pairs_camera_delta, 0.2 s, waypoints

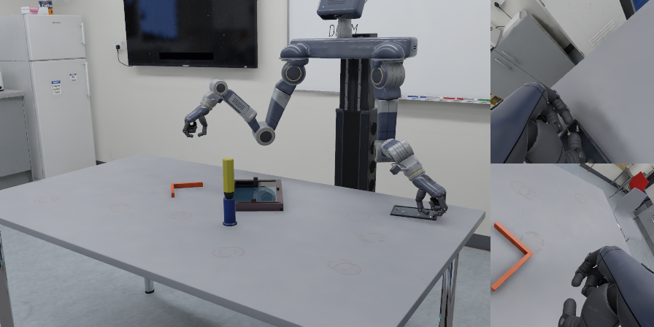R -211 -108 2147, 3 97 25, -95 10 -30, 8, tips 17 30 107, 18 63 108, 7 43 74, -10 40 66, -21 39 60. L 619 176 1678, 7 98 20, -74 -8 67, 4, tips 18 -33 106, 18 -61 108, 7 -43 74, -10 -40 66, -21 -39 59. Base. Camera 602, -2 -97 -24

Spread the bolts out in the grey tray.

R: position x=+0 y=-1 z=+0 thumb thumb_x=+0 thumb_y=+0 thumb_z=+0 middle middle_x=+0 middle_y=+0 middle_z=+0 ring ring_x=+0 ring_y=+0 ring_z=+0 little little_x=+0 little_y=+0 little_z=+0 | L: position x=+0 y=+6 z=+1 rotation rx=-0.2 ry=+0.0 rz=+0.1 thumb thumb_x=+0 thumb_y=+0 thumb_z=+0 index index_x=+0 index_y=+0 index_z=+0 middle middle_x=+0 middle_y=+0 middle_z=+0 ring ring_x=+0 ring_y=+0 ring_z=+0 little little_x=+0 little_y=+0 little_z=+0 | base forward=+0 left=+0 turn_left=+0.0
